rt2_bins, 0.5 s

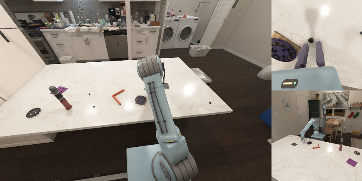R 611 -30 794, 16 10 -98, 55 -84 0, 23. Base. Camera 21 175 1397, 71 -8 -70, -12 -99 0

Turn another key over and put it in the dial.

0 127 125 131 162 76 125 175 128 128 128
